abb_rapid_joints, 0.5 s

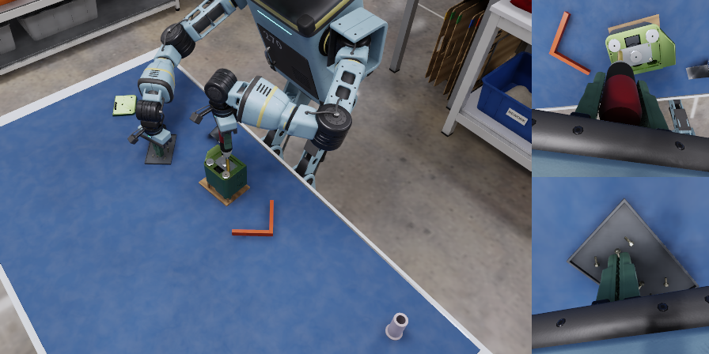R joints 82 14 -77 57 -116 80 24, 580 -120 15, 0 0 -100, 31 -95 0, 2. L joints 107 40 -77 102 -90 101 42, 487 188 279, 0 0 -100, -34 -94 0, 37. Torso joints 459. Base. Camera 1018 1024 1329, -40 -48 -78, -78 63 1
T_ROB_R: MoveAbsJ [82.2,13.8,-76.8,57.2,-115.9,80.4,24.1], vmax, fine, tool0;
T_ROB_R: g_MoveTo 1.6;
T_ROB_L: MoveAbsJ [106.7,39.5,-76.8,102.2,-90.3,101.4,42.4], vmax, fine, tool0;
T_ROB_L: g_MoveTo 37.5;
Set_torso [458.6];
Set_base [0.0,0.0,0.0];

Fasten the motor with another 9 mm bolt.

T_ROB_R: MoveAbsJ [82.1,13.7,-76.8,56.9,-115.9,80.3,23.9], vmax, fine, tool0;
T_ROB_R: g_MoveTo 0.0;
T_ROB_L: MoveAbsJ [105.8,39.5,-77.1,102.2,-91.0,100.9,42.3], vmax, fine, tool0;
T_ROB_L: g_MoveTo 27.5;
